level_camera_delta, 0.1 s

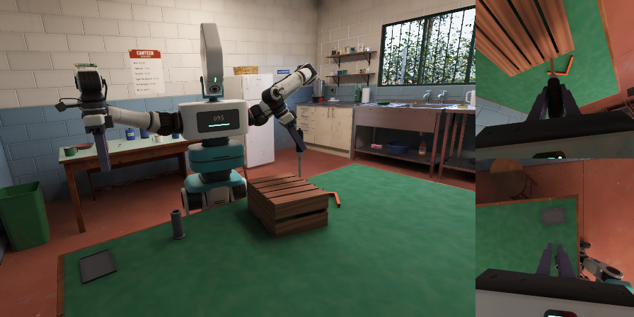R -431 228 814, 0 100 0, -32 0 95, 14. L 264 273 1138, 50 86 3, -6 0 100, 31. Base. Camera 555, -1 26 96, 100 5 0

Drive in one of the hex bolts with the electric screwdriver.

R500500500 L499505501500500500469
